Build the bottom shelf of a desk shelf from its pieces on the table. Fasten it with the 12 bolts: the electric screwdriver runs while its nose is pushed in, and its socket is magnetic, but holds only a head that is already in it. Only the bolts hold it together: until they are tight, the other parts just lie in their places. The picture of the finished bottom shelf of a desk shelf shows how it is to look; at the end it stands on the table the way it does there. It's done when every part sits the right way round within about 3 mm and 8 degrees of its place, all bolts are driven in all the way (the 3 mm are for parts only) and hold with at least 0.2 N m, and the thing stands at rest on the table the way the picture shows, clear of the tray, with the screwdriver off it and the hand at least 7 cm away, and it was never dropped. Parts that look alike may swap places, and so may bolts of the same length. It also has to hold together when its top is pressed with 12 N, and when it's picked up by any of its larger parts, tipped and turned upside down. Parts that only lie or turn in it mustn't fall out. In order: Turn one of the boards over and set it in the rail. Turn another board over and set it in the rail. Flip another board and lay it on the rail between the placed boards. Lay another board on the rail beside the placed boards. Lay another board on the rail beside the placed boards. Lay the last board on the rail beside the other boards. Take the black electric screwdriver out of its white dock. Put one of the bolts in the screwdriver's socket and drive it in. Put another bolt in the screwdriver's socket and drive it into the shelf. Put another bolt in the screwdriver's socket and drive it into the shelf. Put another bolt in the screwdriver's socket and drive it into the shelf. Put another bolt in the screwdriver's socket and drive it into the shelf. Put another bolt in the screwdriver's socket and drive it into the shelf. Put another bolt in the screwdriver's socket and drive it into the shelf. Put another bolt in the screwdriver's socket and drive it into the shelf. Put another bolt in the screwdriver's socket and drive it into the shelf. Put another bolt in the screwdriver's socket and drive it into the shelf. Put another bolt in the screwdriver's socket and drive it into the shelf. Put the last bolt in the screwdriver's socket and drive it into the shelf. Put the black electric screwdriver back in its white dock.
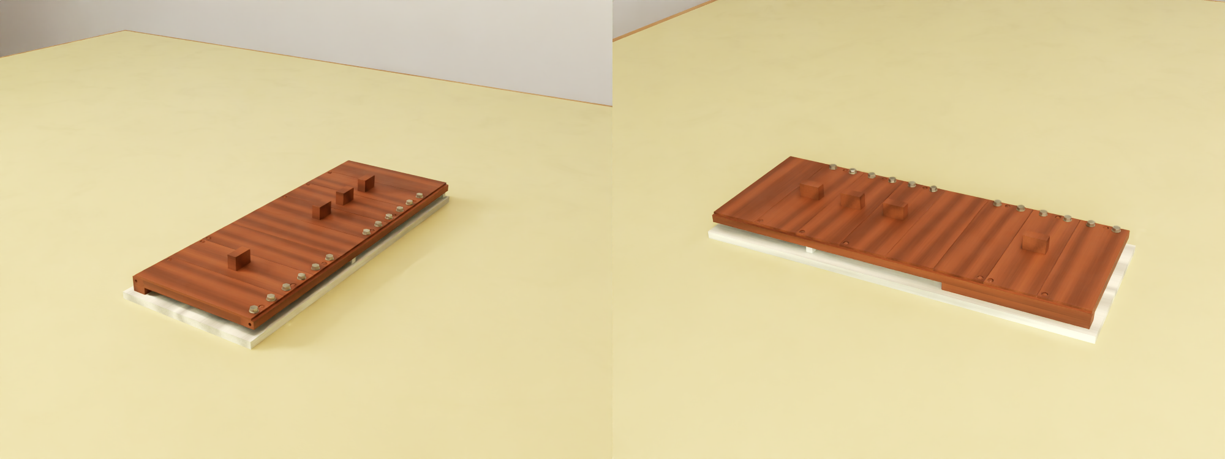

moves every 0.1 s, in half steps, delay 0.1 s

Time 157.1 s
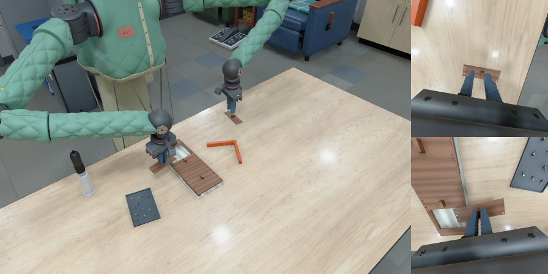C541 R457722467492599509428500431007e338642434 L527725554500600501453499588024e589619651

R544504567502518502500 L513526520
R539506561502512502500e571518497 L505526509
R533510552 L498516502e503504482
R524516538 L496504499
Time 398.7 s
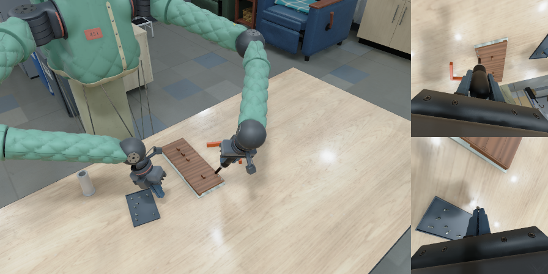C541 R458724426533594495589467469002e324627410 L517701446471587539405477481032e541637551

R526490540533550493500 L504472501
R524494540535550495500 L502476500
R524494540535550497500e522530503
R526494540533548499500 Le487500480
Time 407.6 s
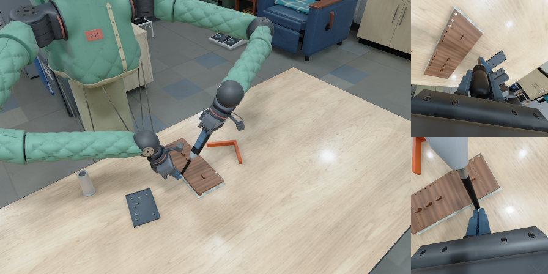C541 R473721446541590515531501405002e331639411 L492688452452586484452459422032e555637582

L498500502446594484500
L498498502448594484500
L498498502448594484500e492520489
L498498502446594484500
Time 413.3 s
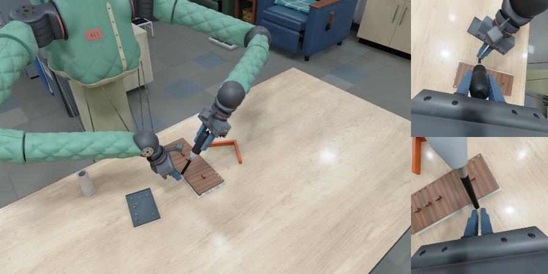C541 R472721445542590514532501405008e330639411 L492688453450585485444481580032e553647583

R473512467478472501500 L523474520518476491500
R473506464465458501500e507476497 L521478521526462486500
R477502464461450504500 L517484521529454482500
R479500466461448506500 L515490521527450480500
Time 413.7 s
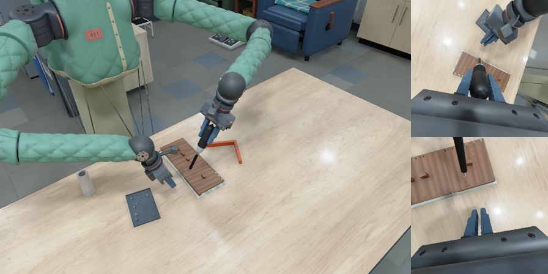C541 R467724438538592507553485417008e328636410 L497684456460591488427476564032e555641585

R479500466462448508500 L511496520525448480500
R479498464464448511500 L511498520521448479500
R481498465464448513500 L511500520519448479500
R481498467466450513500e527468496 L509502520518448476500
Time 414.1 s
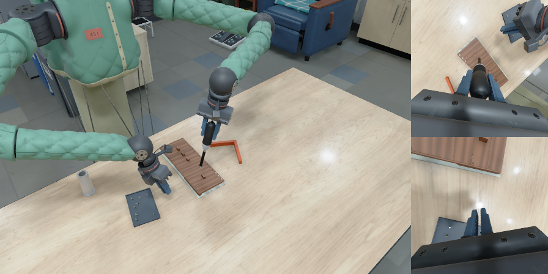C541 R463725430531595495582470450008e329629410 L500684460479598493405481527032e556633583

R481498467467450515500 L507510517516448476500e494480471
R481498465467448519500 L508516515512452477500
R481498467469448519500 L508522515506468485500
R481502469468448521500 L510528514503484492500
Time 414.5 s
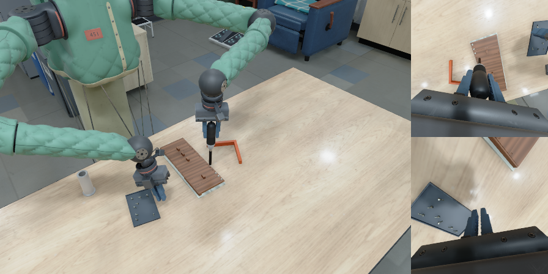C541 R459725423524595482596474493008e332621409 L503688463497600499401497490032e555628580

R481504467470448524500 L509524509
R481506467472452524500 L503520505500498500500
R481514469479462519500
R484518471483470516500
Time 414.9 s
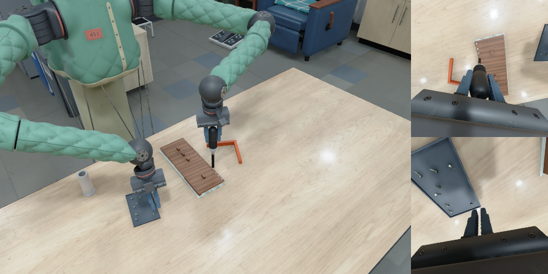C541 R454727415517594470594493532008e335615409 L504694464499600500401499485032e555630580

R488522484 L498494502
R495520495498496502500e522512501
hold
hold
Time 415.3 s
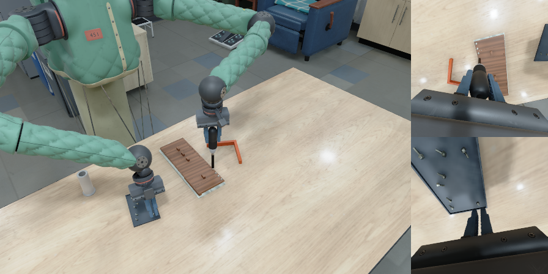C541 R452732412516593467591499542008e337615409 L504694464499600500401499485032e555631580

R499496504
hold
hold
hold
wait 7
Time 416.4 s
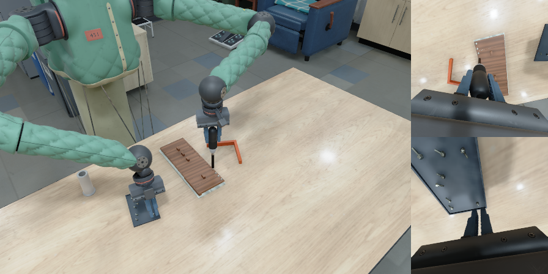C541 R453732412516593467591499542008e338615409 L504694464499600500401499485032e555631580

hold
hold
hold
hold
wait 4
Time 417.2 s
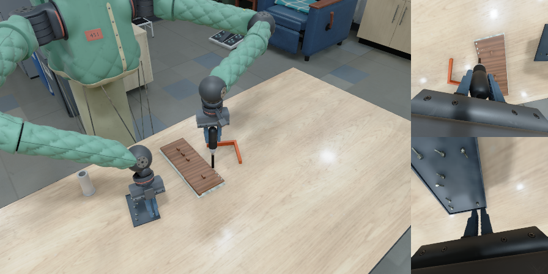C541 R453732412516593467591499542008e338615409 L504694464499600500401499485032e555631580

hold
hold
hold
hold
hold
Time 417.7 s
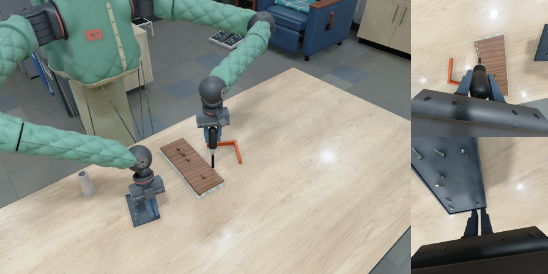C541 R453732412516593467591499542008e338615409 L504694464499600500401499485032e555631580

hold
hold
hold
hold
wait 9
